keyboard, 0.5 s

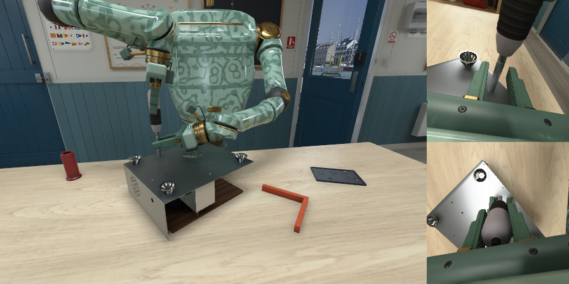R -173 109 569, -19 98 -6, -23 2 97, 31. L -168 214 568, -97 25 5, 6 0 100, 28. Base. Camera 364, 0 35 94, 100 1 0

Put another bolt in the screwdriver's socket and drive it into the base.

R> x10
